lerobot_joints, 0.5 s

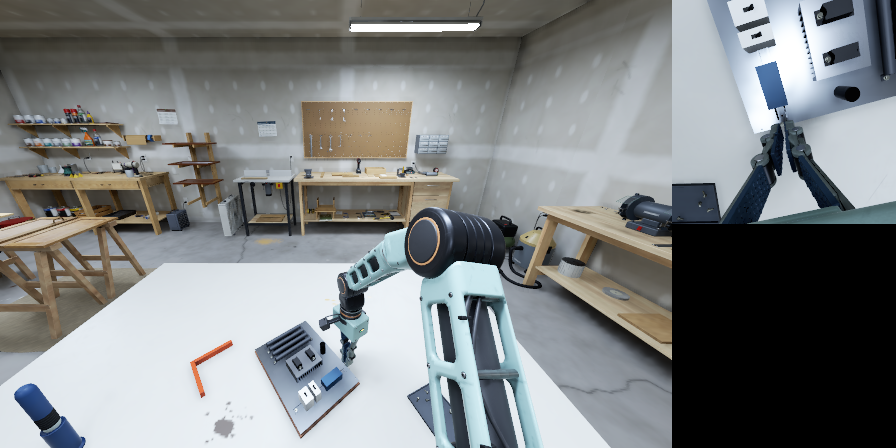R joints 7 38 23 103 -17 43 -104, 510 99 67, -2 3 -100, 78 62 1, 5. Torso joints 306. Base. Camera 13 135 721, 93 0 -37, 0 -100 0
{"j1.pos": 6.8, "j2.pos": 38.4, "j3.pos": 22.6, "j4.pos": 103.3, "j5.pos": -17.5, "j6.pos": 42.6, "j7.pos": -104.2, "grip.pos": 4, "t1.pos": 306.2, "forward.pos": 0.0, "left.pos": 0.0, "turn_left.pos": 0.0}

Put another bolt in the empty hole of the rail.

{"j1.pos": 6.3, "j2.pos": 39.6, "j3.pos": 22.2, "j4.pos": 103.7, "j5.pos": -18.2, "j6.pos": 41.1, "j7.pos": -103.8, "grip.pos": 4, "t1.pos": 306.2, "forward.pos": 0.0, "left.pos": 0.0, "turn_left.pos": 0.0}
